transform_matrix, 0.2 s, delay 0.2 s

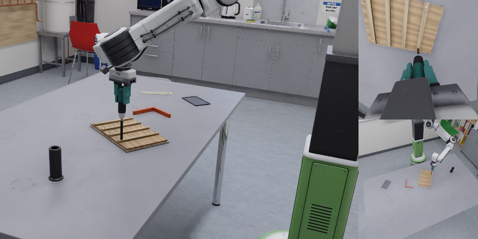R 691 -59 192, -1 -1 -100, -98 20 1, 30. Base. Camera -11 1332 682, 30 -89 -34, -94 -34 7
matrix: -0.205 -0.979 -0.007 0.691 -0.979 0.205 -0.007 -0.059 0.008 0.006 -1.000 0.192; gripper: 0.030
base: 0.000 0.000 0.000

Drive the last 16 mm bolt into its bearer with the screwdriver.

matrix: -0.205 -0.979 -0.007 0.691 -0.979 0.205 -0.007 -0.059 0.008 0.005 -1.000 0.188; gripper: 0.000
